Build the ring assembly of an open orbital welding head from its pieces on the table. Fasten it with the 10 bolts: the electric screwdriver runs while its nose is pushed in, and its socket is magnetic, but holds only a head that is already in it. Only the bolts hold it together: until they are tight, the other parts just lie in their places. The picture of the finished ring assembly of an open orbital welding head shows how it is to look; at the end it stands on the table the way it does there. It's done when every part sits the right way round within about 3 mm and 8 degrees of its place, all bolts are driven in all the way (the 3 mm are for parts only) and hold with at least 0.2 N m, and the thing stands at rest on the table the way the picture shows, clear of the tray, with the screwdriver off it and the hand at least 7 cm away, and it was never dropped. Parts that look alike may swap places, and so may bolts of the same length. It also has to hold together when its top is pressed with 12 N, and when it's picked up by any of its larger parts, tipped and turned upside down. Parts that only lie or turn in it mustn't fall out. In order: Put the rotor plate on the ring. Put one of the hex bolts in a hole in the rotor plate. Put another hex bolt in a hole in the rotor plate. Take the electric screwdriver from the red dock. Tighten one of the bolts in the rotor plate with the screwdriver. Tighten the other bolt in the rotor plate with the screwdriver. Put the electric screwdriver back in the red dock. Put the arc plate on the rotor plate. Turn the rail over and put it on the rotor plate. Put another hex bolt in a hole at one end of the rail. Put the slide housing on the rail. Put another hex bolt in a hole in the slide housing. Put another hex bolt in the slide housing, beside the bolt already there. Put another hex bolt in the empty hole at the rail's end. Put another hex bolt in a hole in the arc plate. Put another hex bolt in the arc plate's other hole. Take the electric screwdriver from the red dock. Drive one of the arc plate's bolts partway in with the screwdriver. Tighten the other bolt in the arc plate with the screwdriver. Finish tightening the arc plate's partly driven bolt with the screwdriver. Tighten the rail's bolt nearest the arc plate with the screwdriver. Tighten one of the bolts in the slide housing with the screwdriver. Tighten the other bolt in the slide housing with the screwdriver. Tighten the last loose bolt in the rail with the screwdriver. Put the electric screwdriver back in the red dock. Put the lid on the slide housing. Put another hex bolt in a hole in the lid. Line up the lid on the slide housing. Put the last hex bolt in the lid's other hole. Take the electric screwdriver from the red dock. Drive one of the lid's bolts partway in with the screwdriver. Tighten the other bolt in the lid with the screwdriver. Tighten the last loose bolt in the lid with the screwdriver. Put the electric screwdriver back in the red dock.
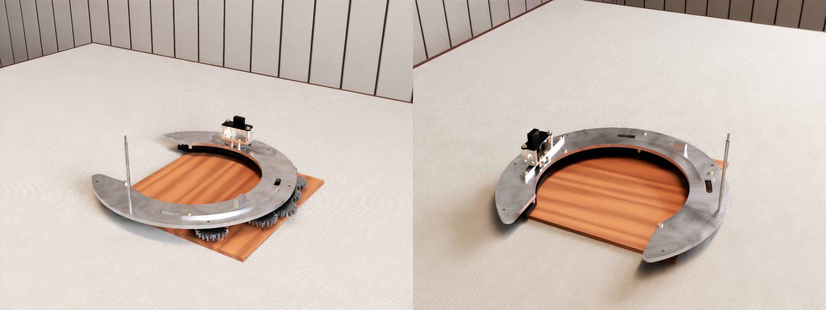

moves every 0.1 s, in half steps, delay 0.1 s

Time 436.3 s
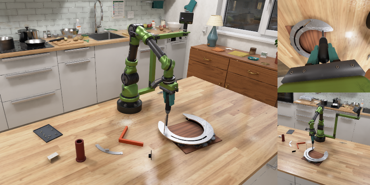C525 R544641525512599510439500579030e496554579

hold
hold
R500512500
hold
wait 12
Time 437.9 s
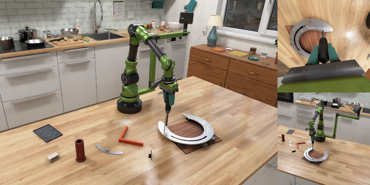C525 R544641525512599510439499579030e496554579

hold
hold
hold
hold
